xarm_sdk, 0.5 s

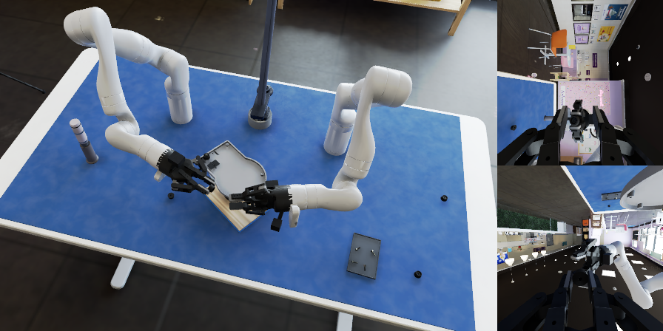R 561 -45 313, 32 94 -11, -95 32 1, 22. L 599 64 325, 33 -95 -1, 0 -1 100, 38. Camera 1166 220 1309, -57 -13 -81, -24 97 2
right.set_servo_cartesian([560.6, -45.3, 312.9, 177.2, 83.7, -111.3])
right.set_gripper_position(222)
left.set_servo_cartesian([599.3, 64.0, 325.0, 90.4, -0.3, 19.0])
left.set_gripper_position(377)

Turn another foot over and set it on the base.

right.set_servo_cartesian([580.7, -18.9, 324.4, 67.7, 89.8, -221.4])
right.set_gripper_position(0)
left.set_servo_cartesian([599.3, 64.1, 324.9, 90.3, -0.3, 19.0])
